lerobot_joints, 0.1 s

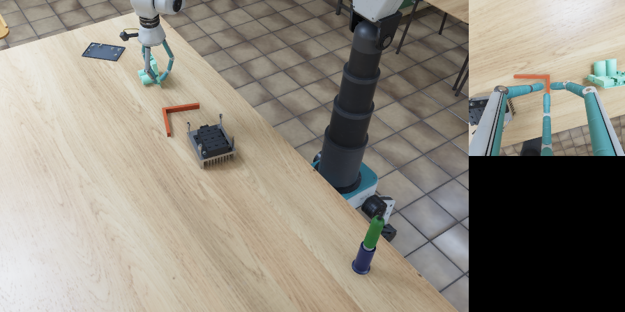R joints 45 44 -48 91 59 -97 173, 595 -337 157, -1 -1 -100, -76 -65 1, 16, tips 0 -14 199, 12 7 200, -12 7 200. Torso joints 485. Base. Camera 1100 887 1141, -39 -58 -72, -84 54 1
{"j1.pos": 45.5, "j2.pos": 43.5, "j3.pos": -47.9, "j4.pos": 91.0, "j5.pos": 58.9, "j6.pos": -97.5, "j7.pos": 172.9, "grip.pos": 9, "thumb_x.pos": 0.0, "thumb_y.pos": -14.1, "thumb_z.pos": 199.4, "index_x.pos": 12.4, "index_y.pos": 7.0, "index_z.pos": 199.5, "middle_x.pos": -12.3, "middle_y.pos": 6.9, "middle_z.pos": 199.8, "t1.pos": 485.2, "forward.pos": 0.0, "left.pos": 0.0, "turn_left.pos": 0.0}

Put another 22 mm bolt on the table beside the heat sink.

{"j1.pos": 45.5, "j2.pos": 43.4, "j3.pos": -48.0, "j4.pos": 91.0, "j5.pos": 58.8, "j6.pos": -97.6, "j7.pos": 173.0, "grip.pos": 9, "thumb_x.pos": 0.0, "thumb_y.pos": -14.8, "thumb_z.pos": 199.8, "index_x.pos": 12.7, "index_y.pos": 7.3, "index_z.pos": 200.0, "middle_x.pos": -12.6, "middle_y.pos": 7.2, "middle_z.pos": 199.9, "t1.pos": 485.2, "forward.pos": 1.0, "left.pos": -59.0, "turn_left.pos": 0.0}
